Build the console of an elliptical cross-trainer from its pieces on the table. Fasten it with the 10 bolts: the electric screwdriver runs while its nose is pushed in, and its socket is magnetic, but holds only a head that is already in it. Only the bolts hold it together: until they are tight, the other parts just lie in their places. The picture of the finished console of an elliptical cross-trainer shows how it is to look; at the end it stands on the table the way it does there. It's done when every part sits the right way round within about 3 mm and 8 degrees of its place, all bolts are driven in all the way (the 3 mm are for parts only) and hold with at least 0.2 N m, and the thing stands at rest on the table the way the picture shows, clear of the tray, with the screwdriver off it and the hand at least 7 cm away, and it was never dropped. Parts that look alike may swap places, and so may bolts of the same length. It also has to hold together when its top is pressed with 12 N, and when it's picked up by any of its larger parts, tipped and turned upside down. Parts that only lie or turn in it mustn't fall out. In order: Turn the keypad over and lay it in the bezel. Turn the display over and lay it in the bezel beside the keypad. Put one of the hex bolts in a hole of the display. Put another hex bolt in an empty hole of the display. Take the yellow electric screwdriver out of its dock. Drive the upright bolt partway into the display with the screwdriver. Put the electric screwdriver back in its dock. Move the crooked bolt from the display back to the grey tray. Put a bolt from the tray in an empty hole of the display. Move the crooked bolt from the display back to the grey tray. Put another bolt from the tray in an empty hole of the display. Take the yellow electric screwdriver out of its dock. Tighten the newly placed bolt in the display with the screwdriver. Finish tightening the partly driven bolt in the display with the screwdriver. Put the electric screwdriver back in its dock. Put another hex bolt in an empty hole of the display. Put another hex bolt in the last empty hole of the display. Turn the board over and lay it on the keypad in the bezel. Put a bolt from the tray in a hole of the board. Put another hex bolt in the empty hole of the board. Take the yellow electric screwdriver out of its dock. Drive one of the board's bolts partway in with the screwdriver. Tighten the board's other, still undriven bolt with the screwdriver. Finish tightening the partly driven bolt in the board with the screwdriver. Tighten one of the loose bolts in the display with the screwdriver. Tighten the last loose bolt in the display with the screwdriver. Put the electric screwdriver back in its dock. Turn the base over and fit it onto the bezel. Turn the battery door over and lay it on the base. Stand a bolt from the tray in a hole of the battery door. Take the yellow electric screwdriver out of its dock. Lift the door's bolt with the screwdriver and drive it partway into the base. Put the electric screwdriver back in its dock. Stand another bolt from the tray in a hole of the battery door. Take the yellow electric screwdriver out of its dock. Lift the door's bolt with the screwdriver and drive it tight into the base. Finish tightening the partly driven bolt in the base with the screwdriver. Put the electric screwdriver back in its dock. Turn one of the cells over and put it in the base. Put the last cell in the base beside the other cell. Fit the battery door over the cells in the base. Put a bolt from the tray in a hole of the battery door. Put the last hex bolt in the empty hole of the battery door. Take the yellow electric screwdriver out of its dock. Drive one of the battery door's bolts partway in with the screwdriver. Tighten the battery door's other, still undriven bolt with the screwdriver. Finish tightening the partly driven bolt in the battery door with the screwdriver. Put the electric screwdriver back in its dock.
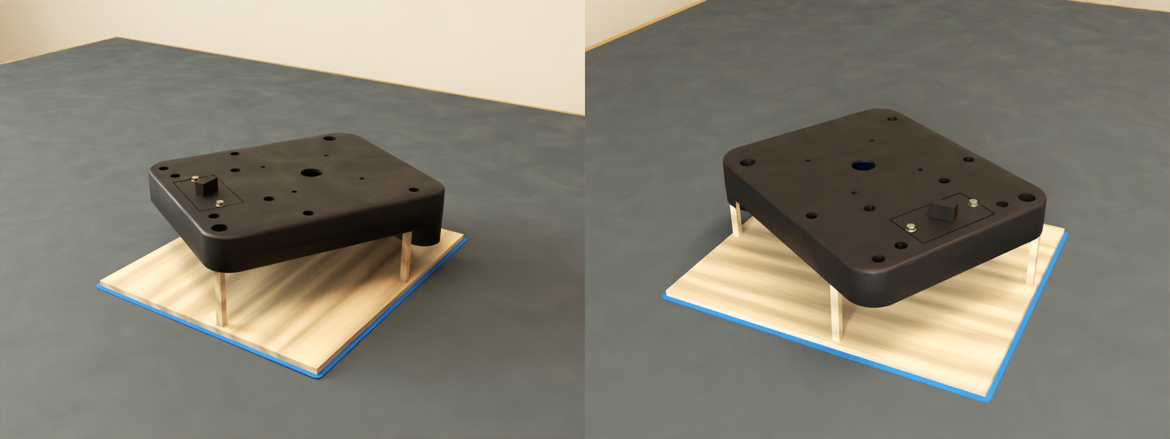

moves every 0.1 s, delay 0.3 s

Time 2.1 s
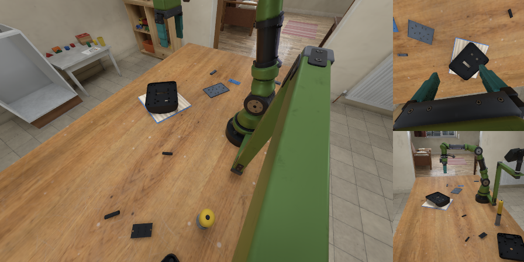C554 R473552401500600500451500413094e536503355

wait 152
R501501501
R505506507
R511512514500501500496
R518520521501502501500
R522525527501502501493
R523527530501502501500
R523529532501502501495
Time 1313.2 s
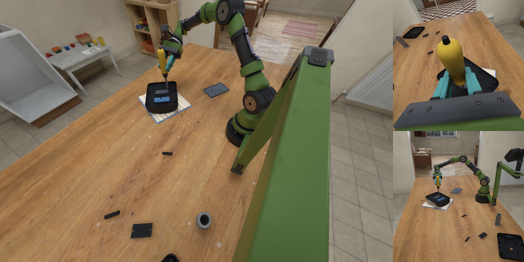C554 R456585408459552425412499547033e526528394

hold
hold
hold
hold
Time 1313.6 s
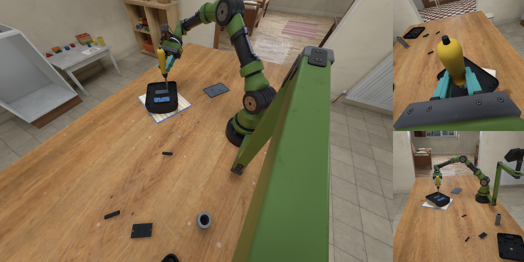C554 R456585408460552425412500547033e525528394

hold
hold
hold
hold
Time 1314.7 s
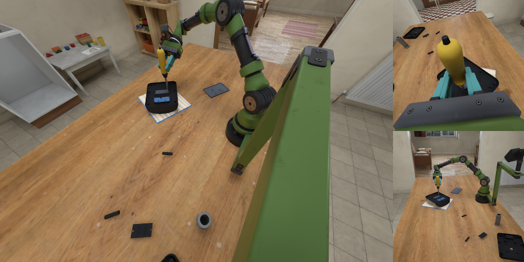C554 R456585408460552425412500547033e525528394

R500487500
hold
R500498500
hold
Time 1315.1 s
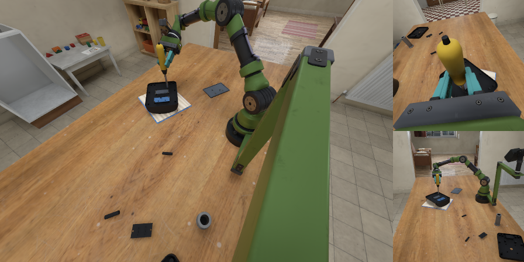C554 R456580408463553424410500543033e525529394

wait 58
R498499498
R494498496
R488497491
R481498485
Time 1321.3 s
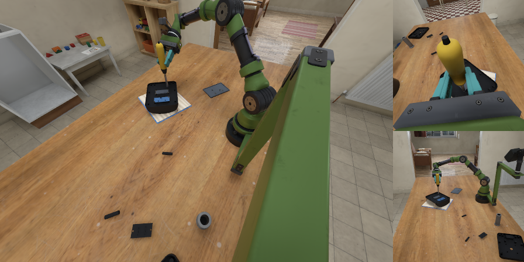C554 R456579408463553423410500543033e525528394

R477499482
R475500481500500500500
R478500484
R484499488
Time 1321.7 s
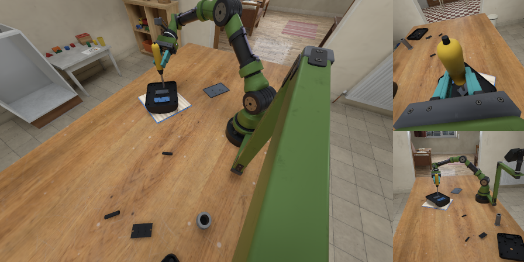C554 R451579404463553423410500543033e522528393

R491500493
R494502496500500500500
R497504498
R499504499
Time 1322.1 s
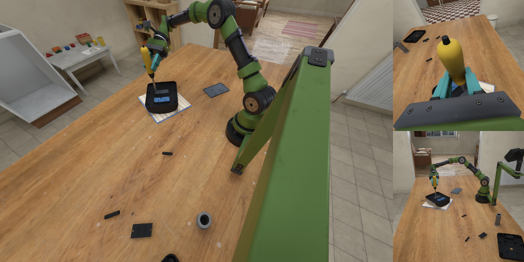C554 R441579396464553423410500543033e517529390

R500502499
hold
R500499500
hold
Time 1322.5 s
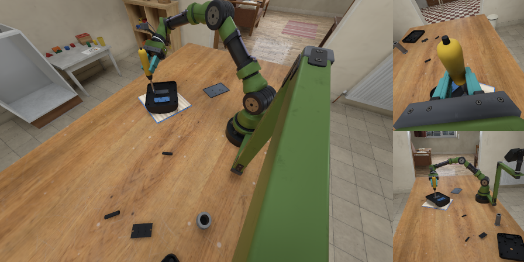C554 R440581395464553423410500543033e517529390

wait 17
R502500498502500501500
R506502495506500504500
R509502492510500508500e517477488
R511502490512500509500
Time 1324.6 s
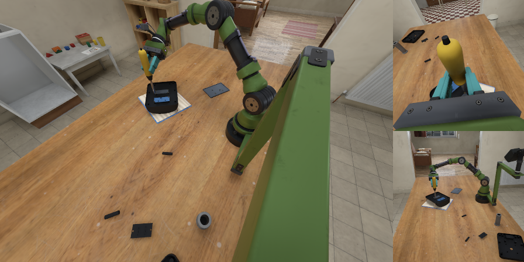C554 R440581395464553424410499543033e516529389

R510503490511500508500
R509504493509500507500
R508503495507500506500
R506502496505499504500
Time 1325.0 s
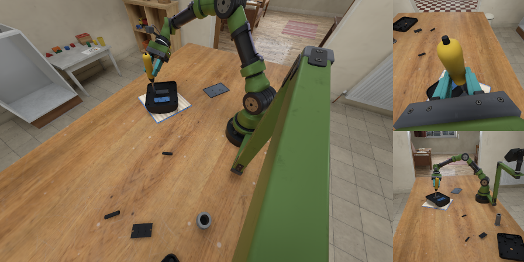C554 R444582391457560433411483542033e523521384

R503502497503499502500
R502501498502500502500
hold
R500499500
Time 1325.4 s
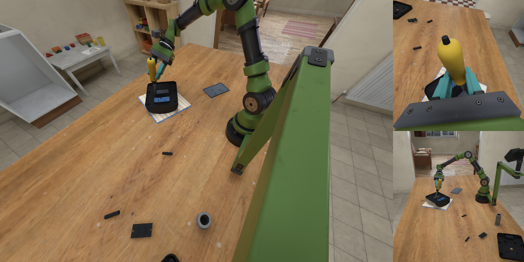C554 R446584389453563439412472539033e527515379

hold
hold
hold
hold
hold
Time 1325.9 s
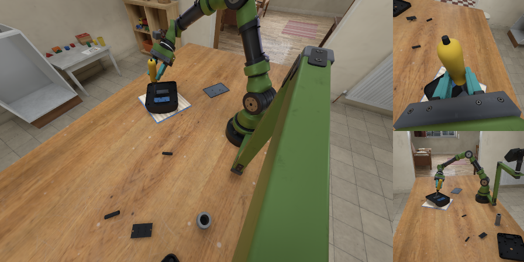C554 R447584388452563439413470539033e528514378

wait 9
R500500501
hold
R500500501
R500500501
R501501502
R501502502
R501503501
R500504502
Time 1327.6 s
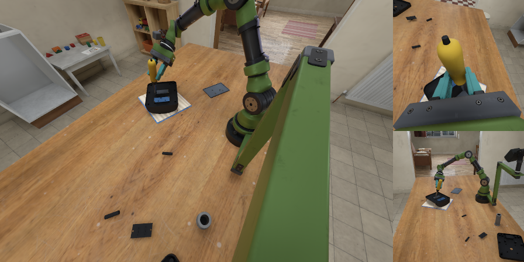C554 R447585389452563439413470539033e528514379

R501504502
R501504502
hold
R500504501
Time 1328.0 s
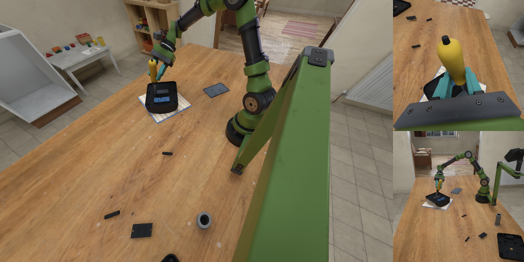C554 R447585389451562439413470539033e528515379

hold
R501503501
R501501500
hold
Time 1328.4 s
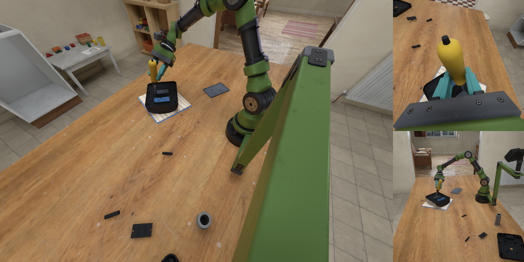C554 R447585389451562439413470539033e528515380

R501502500
hold
hold
hold
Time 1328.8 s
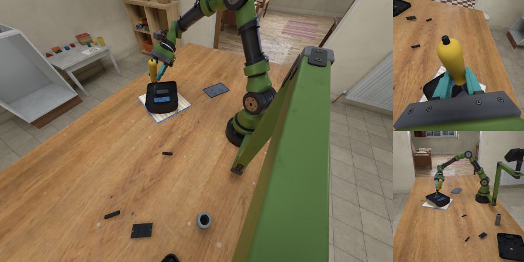C554 R447585389451562439413469539033e528515379

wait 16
R501501500500500500500
R500500500
R500499500
R501498499
R501497499
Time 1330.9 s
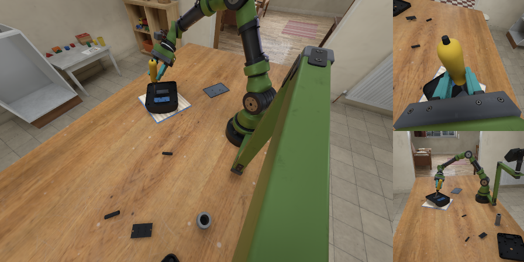C554 R447585389451562439413469539033e528515379

R500496499
hold
R498496502497500498500
R495493506493500495500
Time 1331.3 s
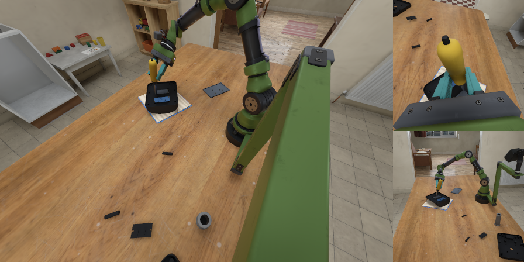C554 R447585389451562439413469539033e528514379

R492492510490500493500
R490494513489500491500
R490496513490500491500
R492497510491501493500
